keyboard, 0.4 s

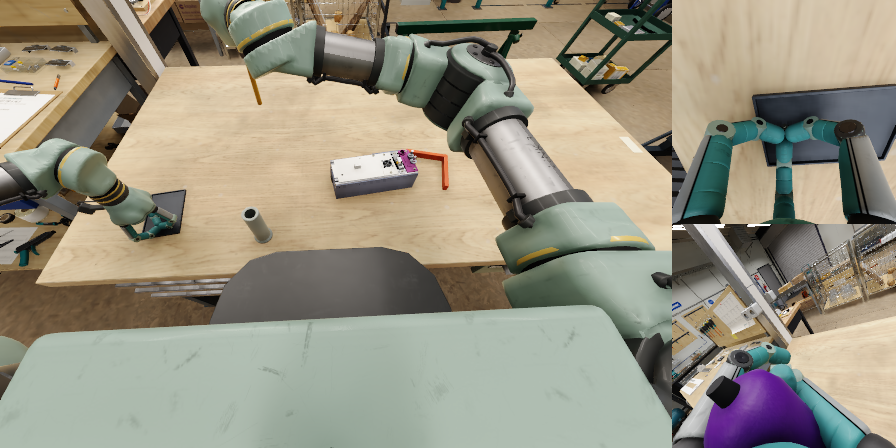R -217 147 552, -54 2 84, 39 89 23, 9, tips 0 -1 137, -14 -8 56, 18 -12 84. L -471 539 287, 0 100 0, -60 0 80, 2, tips 0 10 130, 7 -4 129, -7 -4 128. Base. Camera 539, 0 87 49, 100 0 0

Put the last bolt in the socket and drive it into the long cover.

R> x9 L> x2 thumb 0 -2 0 index -1 1 0 middle 2 1 1
